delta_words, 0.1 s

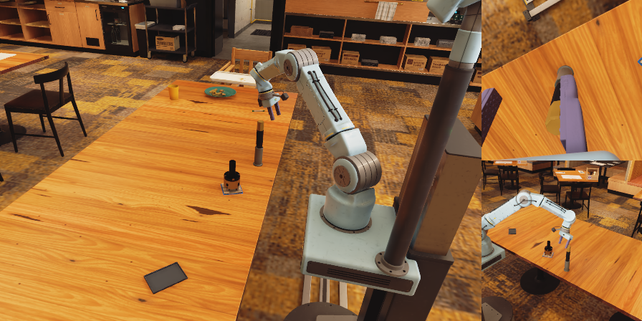R 168 608 1469, 32 93 -17, -46 0 -89, 60. Base. Camera 881, 2 49 87, 100 -4 0

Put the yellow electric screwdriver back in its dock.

R right 6 up 3 near 2 tipaway 0 B500500500
